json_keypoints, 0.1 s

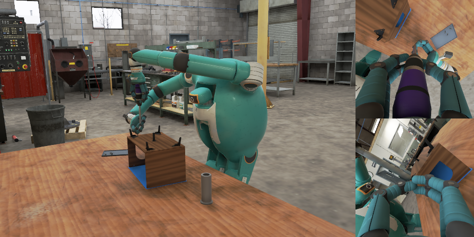R 398 -195 941, 17 99 1, 57 -9 -82, 0, tips 0 -4 129, 12 3 130, -12 4 130. L 401 -200 1079, -4 -1 -100, 42 -91 -1, 21, tips 0 19 144, 12 -19 146, -12 -17 146. Base. Camera 1099 1338 1319, -51 -84 -20, -85 52 -3
{"right": {"points": [377.3, -313.2, 940.3, 392.2, -194.1, 949.3, 403.6, -196.0, 933.0], "thumb": [0.0, -4.1, 128.7], "index": [11.5, 3.4, 130.0], "middle": [-11.5, 3.7, 130.2]}, "left": {"points": [406.2, -199.4, 1198.9, 409.5, -218.6, 1078.7, 392.5, -181.9, 1079.2], "thumb": [0.0, 19.4, 144.3], "index": [11.5, -19.4, 146.0], "middle": [-11.5, -17.1, 145.6]}, "base": [0.0, 0.0, 0.000]}

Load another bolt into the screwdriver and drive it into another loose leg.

{"right": {"points": [377.2, -313.2, 940.2, 392.1, -194.0, 949.2, 403.5, -195.9, 932.8], "thumb": [0.0, -1.9, 127.0], "index": [11.5, 1.4, 128.5], "middle": [-11.5, 1.0, 127.9]}, "left": {"points": [406.1, -199.3, 1201.8, 406.3, -212.1, 1081.8, 395.3, -188.4, 1082.0], "thumb": [0.0, -10.0, 128.9], "index": [11.5, 5.6, 135.4], "middle": [-11.5, 3.5, 135.7]}, "base": [-0.1, 0.1, 0.000]}
